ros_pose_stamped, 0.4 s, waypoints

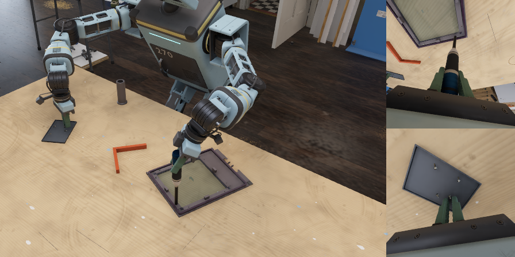R 596 -185 20, 1 0 -100, -29 -96 0, 9. L 666 447 189, 27 -33 -90, 76 64 -1, 30. Base. Camera 1368 994 989, -66 -46 -59, -59 81 4
right_pose: {position: {x: 0.5964, y: -0.1849, z: 0.0204}, orientation: {x: -0.989, y: 0.146, z: -0.004, w: 0.002}}
right_gripper: {position: 0.0091}
left_pose: {position: {x: 0.6658, y: 0.4472, z: 0.1892}, orientation: {x: 0.410, y: 0.885, z: -0.095, w: 0.199}}
left_gripper: {position: 0.0300}
base: {forward: 0.0000, left: 0.0000, turn_left: 0.000}

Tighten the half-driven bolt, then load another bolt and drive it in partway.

right_pose: {position: {x: 0.5960, y: -0.1854, z: 0.0150}, orientation: {x: -0.989, y: 0.146, z: 0.000, w: 0.000}}
right_gripper: {position: 0.0095}
left_pose: {position: {x: 0.6659, y: 0.4474, z: 0.1834}, orientation: {x: 0.411, y: 0.885, z: -0.096, w: 0.199}}
left_gripper: {position: 0.0001}
base: {forward: 0.0000, left: -0.0001, turn_left: 0.000}
